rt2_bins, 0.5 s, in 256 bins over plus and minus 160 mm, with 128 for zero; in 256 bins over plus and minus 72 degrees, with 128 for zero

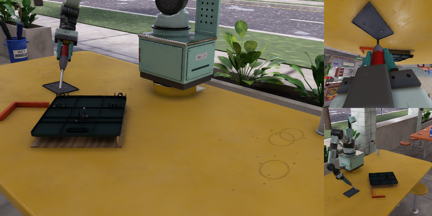R 304 -371 129, 48 43 -77, -80 57 -18, 35. Camera 1030 853 479, -69 -61 -39, -67 74 2

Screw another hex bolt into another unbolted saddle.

0 108 111 103 160 121 112 186
